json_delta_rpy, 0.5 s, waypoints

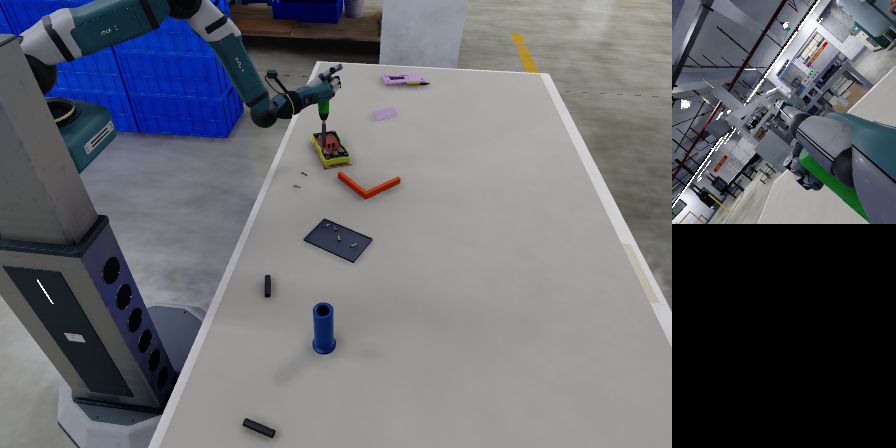R 529 -545 1008, 96 -25 11, -26 -96 5, 0, tips 67 94 79, 22 43 77, 5 42 75. Base. Camera -722 -729 1551, 74 10 -66, 13 -99 0

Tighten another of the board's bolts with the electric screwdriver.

{"arm": {"position": {"x": -0.1, "y": 1.0, "z": -12.9}, "rotation": {"roll": -1.5, "pitch": 0.3, "yaw": 0.0}, "thumb": {"thumb_x": -3.5, "thumb_y": 1.4, "thumb_z": 0.4}, "index": {"index_x": -0.2, "index_y": 0.3, "index_z": -6.4}, "middle": {"middle_x": 0.4, "middle_y": 0.9, "middle_z": -6.1}}}
